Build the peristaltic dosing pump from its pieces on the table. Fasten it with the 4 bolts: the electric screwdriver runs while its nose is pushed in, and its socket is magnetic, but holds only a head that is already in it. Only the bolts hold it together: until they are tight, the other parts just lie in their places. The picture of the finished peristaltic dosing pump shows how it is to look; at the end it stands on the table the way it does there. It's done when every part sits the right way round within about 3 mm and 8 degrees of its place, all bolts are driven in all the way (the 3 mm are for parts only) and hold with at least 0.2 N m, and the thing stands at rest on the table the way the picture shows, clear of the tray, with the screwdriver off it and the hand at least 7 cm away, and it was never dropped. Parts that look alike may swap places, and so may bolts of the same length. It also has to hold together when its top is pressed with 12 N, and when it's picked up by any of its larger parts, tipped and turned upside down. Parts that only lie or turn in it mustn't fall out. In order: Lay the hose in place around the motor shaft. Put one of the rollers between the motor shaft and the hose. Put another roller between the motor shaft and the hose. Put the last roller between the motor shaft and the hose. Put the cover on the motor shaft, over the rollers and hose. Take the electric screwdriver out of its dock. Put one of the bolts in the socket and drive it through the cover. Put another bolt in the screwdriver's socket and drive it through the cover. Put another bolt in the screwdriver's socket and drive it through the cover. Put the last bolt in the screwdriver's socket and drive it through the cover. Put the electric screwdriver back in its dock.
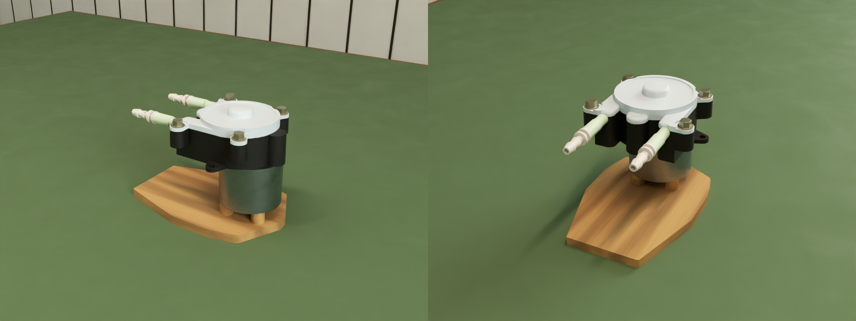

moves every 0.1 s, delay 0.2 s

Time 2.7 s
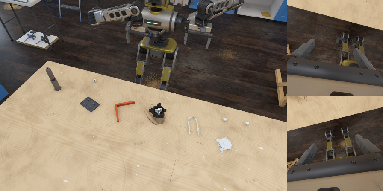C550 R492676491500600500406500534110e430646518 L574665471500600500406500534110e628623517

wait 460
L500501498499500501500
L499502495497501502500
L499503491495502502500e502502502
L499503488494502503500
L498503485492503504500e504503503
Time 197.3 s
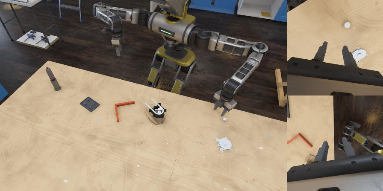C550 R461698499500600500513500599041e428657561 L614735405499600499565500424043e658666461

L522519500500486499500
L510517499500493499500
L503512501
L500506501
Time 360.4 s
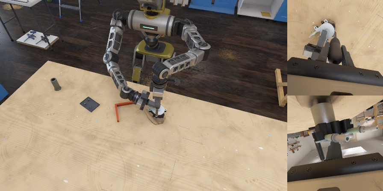C550 R524729411592524468533500595000e447707495 L519703401500600499483499401032e575657446

hold
hold
hold
hold
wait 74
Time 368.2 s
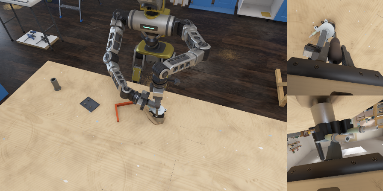C550 R524729411592524468533500595000e447707495 L519703401500600499483499401032e575657446

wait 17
L499505498
L499503498
L499498498
L499492499
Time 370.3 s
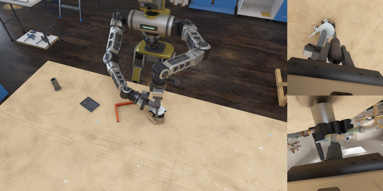C550 R524729411592524468533500595000e447707495 L519703401500600499483499401032e575657446

L500489499
R498507500 L500486499
R498505500 L500492499
R498500500
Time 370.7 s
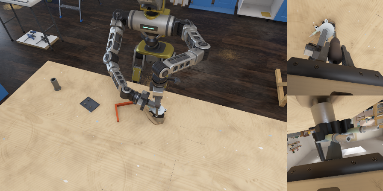C550 R524729411592524468532500595000e447707495 L519700401500600499483499401032e575656446

R494493502
R487484504
R477483506503501501500 L500496501
R467490509508502501500 L500490501
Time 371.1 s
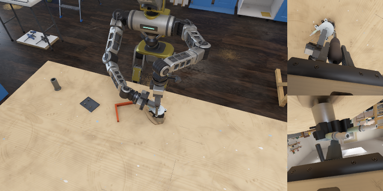C550 R523728411591526468533500595000e445707495 L519698400499600499483499401032e575655446

R458498510513504501514 L497484503
R452505509519506501507 L490480509
R448510509523507501508 L482479516
R446511510524508501500 L474480522
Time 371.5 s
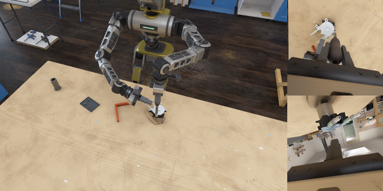C550 R507724415589532468537487592012e428703500 L518694401499600499483499401032e573652447

R447512511524509501504 L469483526
R449512510524510501500 L469485527
R452512510524511502500 L473488524
R454510509524512502500e481482509 L478491518
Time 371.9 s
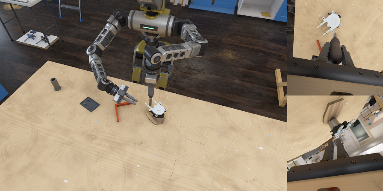C550 R487728419585542470547461579010e418699504 L509687409499600499483499401032e569649447

R458509509524513503505 L483493512
R463508509524514503500 L490496506
R467508509524516503500 L496498502
R470507507525518503500
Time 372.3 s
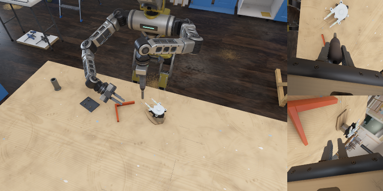C550 R468732423579555473560439551015e410692508 L499682418499600499483499401032e562646448

R474506505525519504503
R476505504524520504500
R478504505523521504500
R478504506523522505500
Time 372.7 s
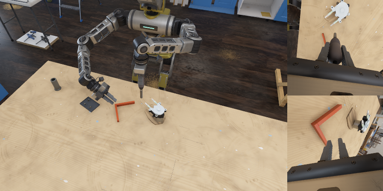C550 R454736426569568476571430509018e406686510 L498682418499600499483499401032e561646448

R478505506522523505500
R477505505521524505500
R477505505520524505504
R477504505519525506500
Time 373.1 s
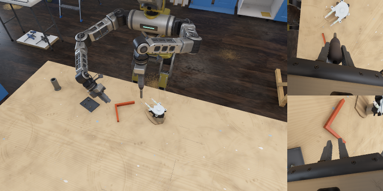C550 R445737428557580480571440463018e404680510 L498682418499600499483499401032e561646448

R477504505518526506500
R476504504516526507500
R476505505515527507500
R477505505514528507500
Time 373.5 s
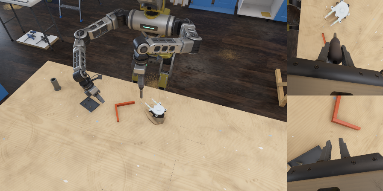C550 R433740431542590486550464422022e404674509 L498682418499600499483499401032e562646448

R477504505514528507503
R477504505513528508500
R477504505511529509500
R476504505510529509500
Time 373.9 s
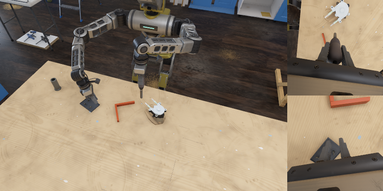C550 R423742433528596491516486402025e404671508 L498682418499600499483499401032e562646448

R475504505509529509503
R476504505507529510500
R478505504506527510500
R482509503504523508500
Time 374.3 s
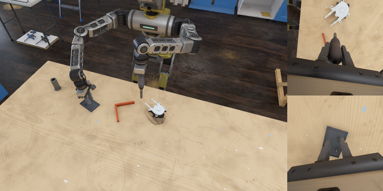C550 R414743435514599496480499402028e405669507 L498682418499600499483499401032e562646448

R488513502502516506500
R494514501501507503500
R498510501500502501505
R500506501
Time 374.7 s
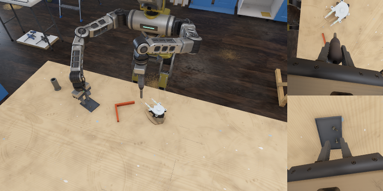C550 R407747436501600500449500414028e407669505 L498682418499600499483499401032e562646448

R500502501500500500497
hold
hold
hold
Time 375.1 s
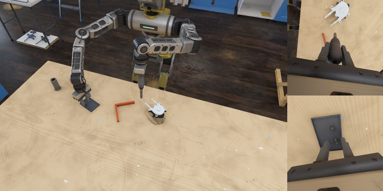C550 R406750436500600500447500415033e407670505 L498682418499600499483499401032e562646448

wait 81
R501502499500501500484
R501509499500502500500
R501513499500502500494
R501511499
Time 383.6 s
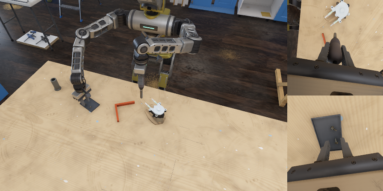C550 R406750436500600500446500416014e408671504 L498682418499600499483499401032e562646448

R501508499500501500500
R500505499
R500503500
R500502500
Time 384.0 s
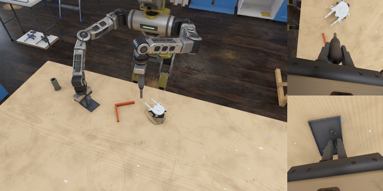C550 R407755436500600500445500417013e409673503 L498682418499600499483499401032e562646448

R500501500500500500487
hold
hold
hold
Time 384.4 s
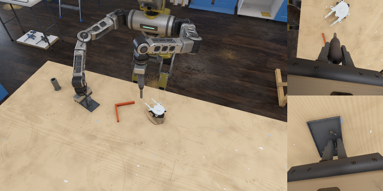C550 R407756436500600500445500417004e409674503 L498682418499600499483499401032e562646448

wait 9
R500499500
R500492500
R500483501500499499500e496487502
R506479500499492497500
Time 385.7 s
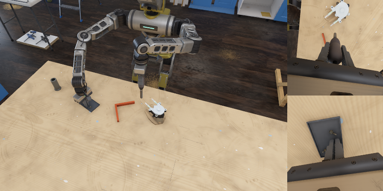C550 R407755436500600500445500417004e409674503 L498682418499600499483499401032e562646448

R513482498498484495500
R521488496496477492500
R525493496494473490500
R527495496492471490500
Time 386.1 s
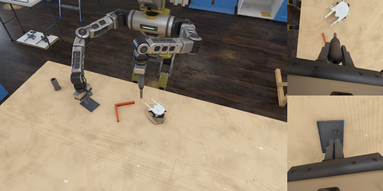C550 R410747435506600498459501409004e407669504 L498682418499600499483499401032e561646448

R529496495491470490500
R529495495490470491500
R528493495489471492500
R527493495487471492500
